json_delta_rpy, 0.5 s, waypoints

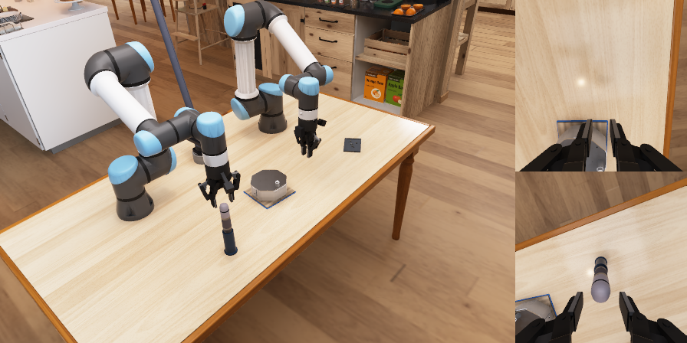R 534 -332 238, 0 0 -100, -34 -94 0, 50. L 490 160 153, 1 -8 -100, 99 -12 2, 25. Camera 1403 -985 1093, -59 56 -58, 72 69 -8

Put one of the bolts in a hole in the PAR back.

{"right": {"position": {"x": 0.2, "y": 0.0, "z": 0.1}, "rotation": {"roll": 0.0, "pitch": -0.1, "yaw": -0.2}}, "left": {"position": {"x": 15.6, "y": 116.3, "z": -0.8}, "rotation": {"roll": -2.7, "pitch": 0.5, "yaw": -12.3}, "grip": 0.24}}
